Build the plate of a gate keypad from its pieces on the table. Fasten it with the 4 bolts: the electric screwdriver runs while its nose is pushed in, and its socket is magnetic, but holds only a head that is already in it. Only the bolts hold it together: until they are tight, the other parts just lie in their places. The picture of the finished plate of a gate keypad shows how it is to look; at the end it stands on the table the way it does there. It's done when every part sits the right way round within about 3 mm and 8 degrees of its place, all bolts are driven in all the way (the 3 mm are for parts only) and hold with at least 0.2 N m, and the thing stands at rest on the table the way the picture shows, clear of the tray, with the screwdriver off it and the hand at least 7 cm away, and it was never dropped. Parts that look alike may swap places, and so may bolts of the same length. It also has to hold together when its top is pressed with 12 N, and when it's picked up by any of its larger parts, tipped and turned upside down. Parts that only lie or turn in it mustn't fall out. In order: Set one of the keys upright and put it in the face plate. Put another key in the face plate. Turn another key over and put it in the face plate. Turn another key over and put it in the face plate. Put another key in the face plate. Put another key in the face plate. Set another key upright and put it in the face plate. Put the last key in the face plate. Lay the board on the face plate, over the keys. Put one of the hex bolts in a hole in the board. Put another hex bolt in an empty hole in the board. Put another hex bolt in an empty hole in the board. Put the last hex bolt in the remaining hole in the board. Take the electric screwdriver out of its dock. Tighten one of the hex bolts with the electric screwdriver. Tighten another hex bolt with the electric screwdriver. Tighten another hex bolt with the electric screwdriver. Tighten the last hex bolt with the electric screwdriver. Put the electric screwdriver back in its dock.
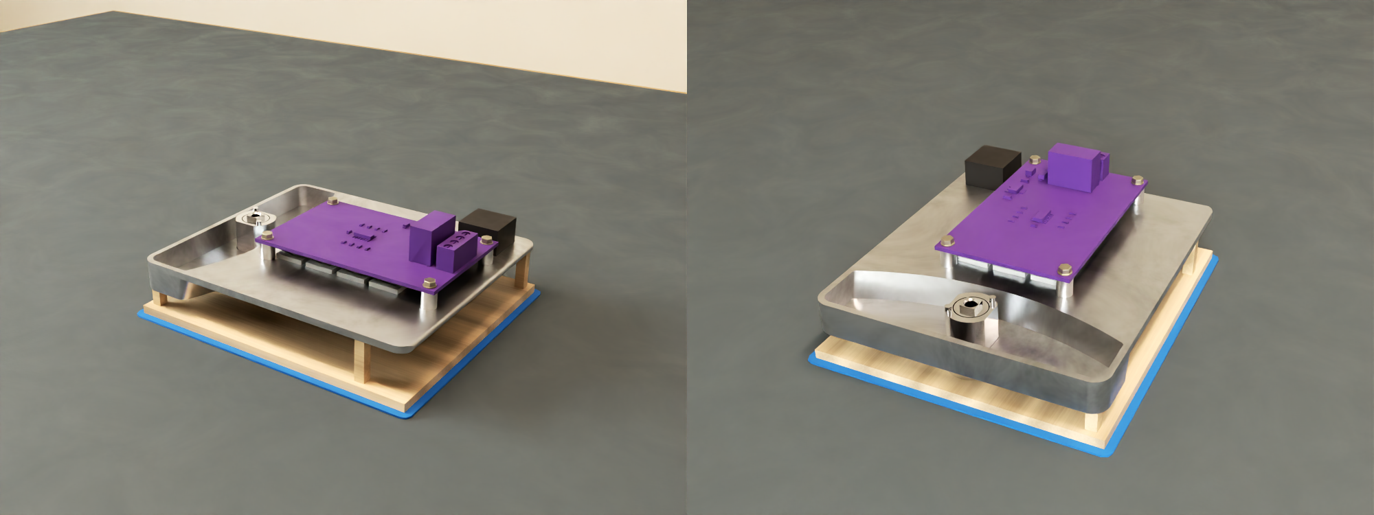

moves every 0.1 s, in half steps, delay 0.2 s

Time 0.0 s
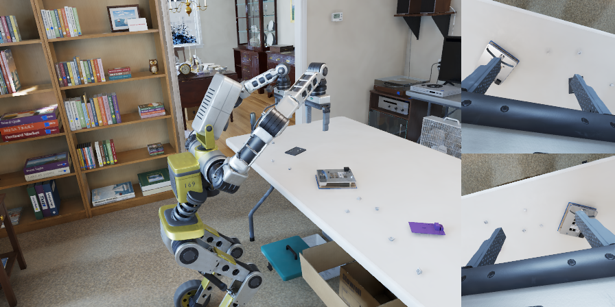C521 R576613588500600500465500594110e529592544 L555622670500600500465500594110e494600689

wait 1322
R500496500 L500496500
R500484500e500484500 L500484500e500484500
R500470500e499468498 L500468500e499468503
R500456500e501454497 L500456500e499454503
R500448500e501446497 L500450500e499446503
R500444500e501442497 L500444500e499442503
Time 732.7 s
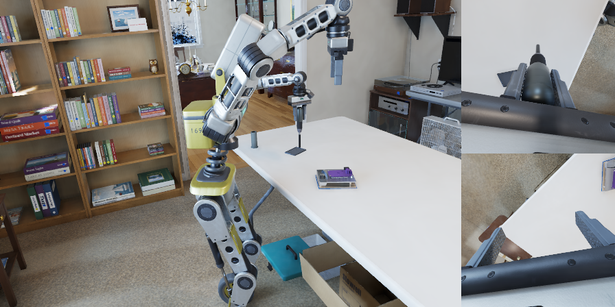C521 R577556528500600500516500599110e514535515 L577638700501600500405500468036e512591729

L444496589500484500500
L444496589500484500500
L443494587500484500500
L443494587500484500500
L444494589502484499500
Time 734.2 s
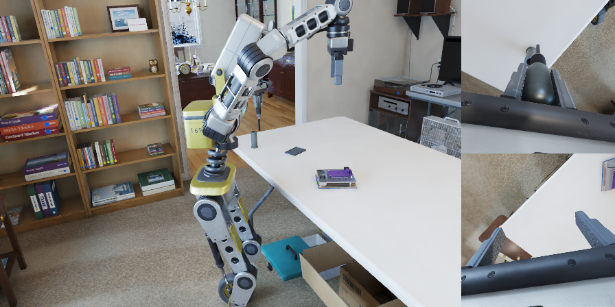C521 R577556528500600500516500599110e514535515 L529635773501600499429500430036e476578725

L485500523
L494498510
L499498503e498508501
hold
hold
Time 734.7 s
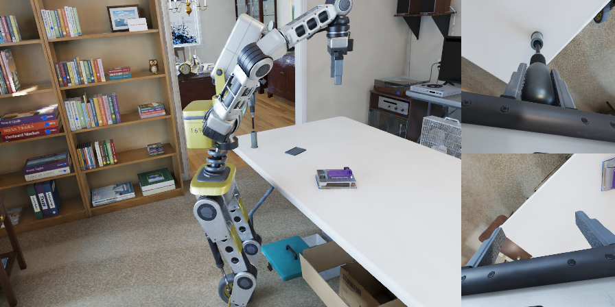C521 R577556528500600500516500599110e514535515 L522635784500600499433500426036e479580726

hold
hold
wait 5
L500504500
L500510500
L502518499
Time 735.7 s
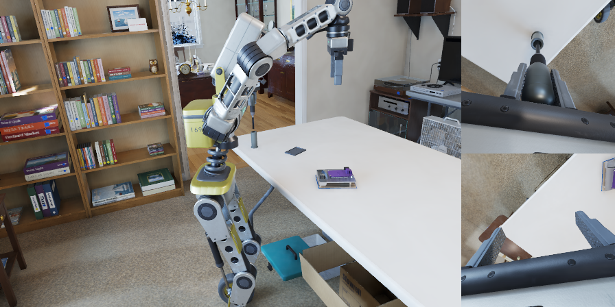C521 R577556528500600500516500599110e514534514 L522635784500600499433500426036e479581727

L502522499
L502526499
L502528499
L500532500
L500536500
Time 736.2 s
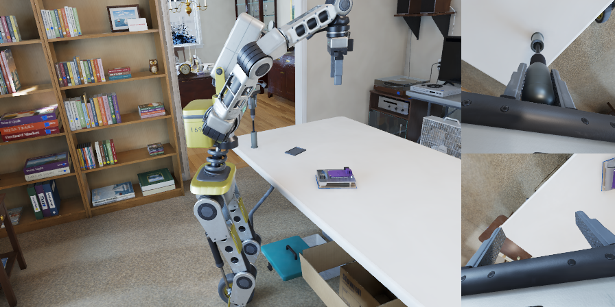C521 R577556528500600500516500599110e514534514 L523641784500600499433500426036e479582727

L501546502
L501554502
L500556500
L500550500
L500536500
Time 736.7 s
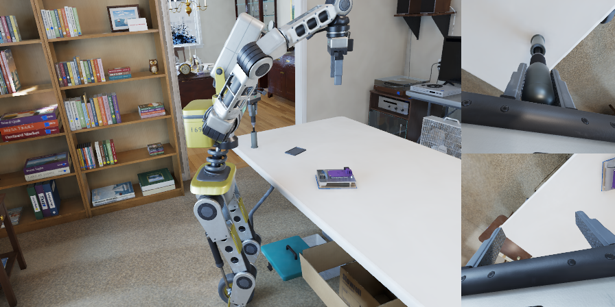C521 R577556528500600500516500599110e514534514 L523653785500600499433500426036e481586728

L499524498e500514500
L497514499
L498508501
L500504500
hold
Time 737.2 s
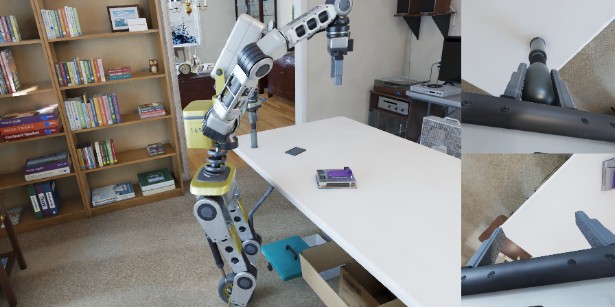C521 R577556528500600500516500599110e514535515 L523663784500600499433500426036e482589728

hold
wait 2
L500498500502500499522
hold
L500498500500500500500
hold
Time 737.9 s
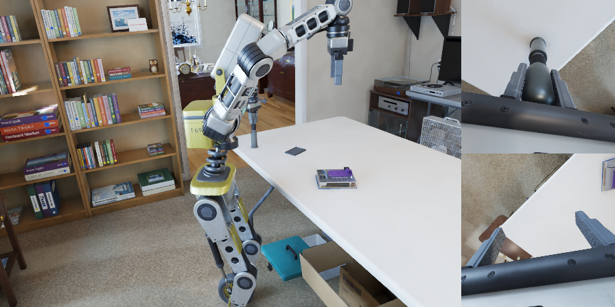C521 R577556528500600500516500599110e514534515 L523664785500600500433500426037e482589728

L500498500
L500488500
L500474500498500501500
L500458500
L501444502
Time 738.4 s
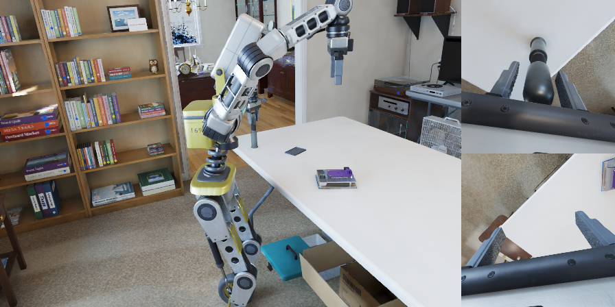C521 R577556528500600500516500599110e514534515 L523662785500600500433500426058e482589728

L500438500
L502438499
L502438499
L502448499
L500464500
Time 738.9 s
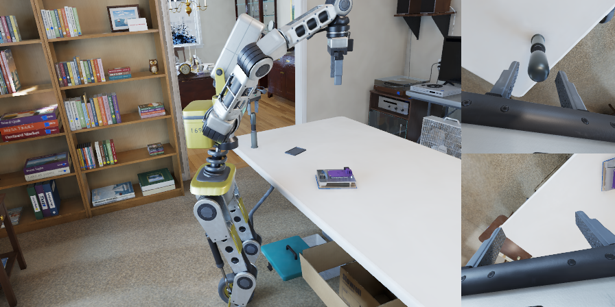C521 R577556528500600500516500599110e514534515 L523648785500600499433499426058e481584727

L500480500
L500492500
hold
hold
hold
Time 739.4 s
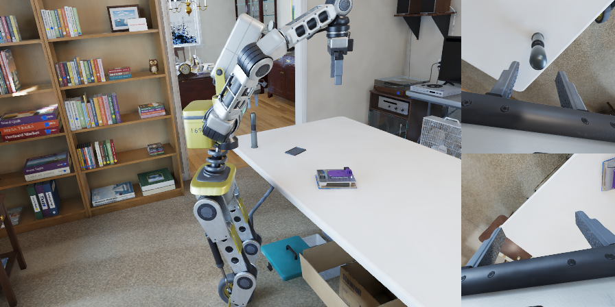C521 R577556528500600500516500599110e514534515 L523639784500600499433499426058e480581727

hold
hold
hold
hold
hold
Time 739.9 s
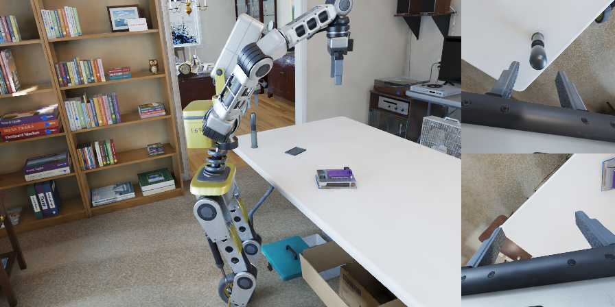C521 R577556528500600500516500599110e514534515 L523639784500600499433499426058e481581727

hold
hold
hold
hold
hold
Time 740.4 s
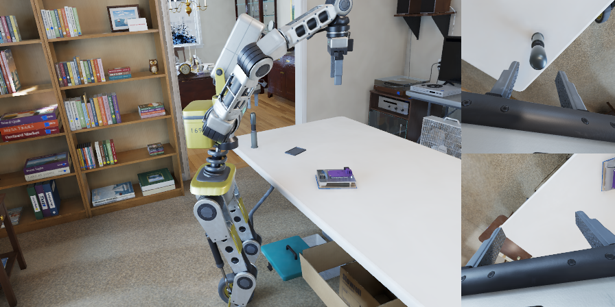C521 R577556528500600500516500599110e514534515 L523639784500600499433499426058e481581727

done
